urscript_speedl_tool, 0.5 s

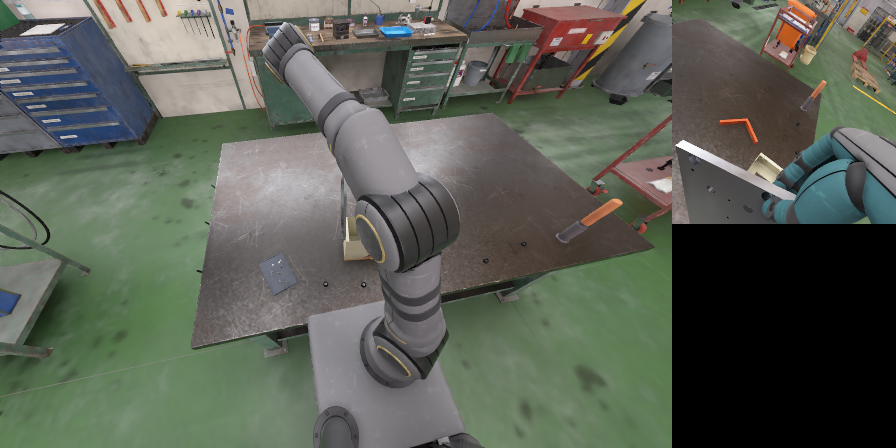R 23 310 476, -6 97 23, 100 5 5, 2, tips 12 33 103, 15 47 104, 3 48 105. Base. Camera 1551, 0 81 59, 100 0 0

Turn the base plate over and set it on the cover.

speedl(in_tool([-0.020, -0.004, 0.103, 0.00, 0.00, 0.00]), a=5)
rq_move(255)
set_thumb([0.000, 0.000, 0.000])
set_index([0.000, 0.000, 0.000])
set_middle([0.000, 0.000, 0.000])
set_base([0.000, 0.000, 0.000])
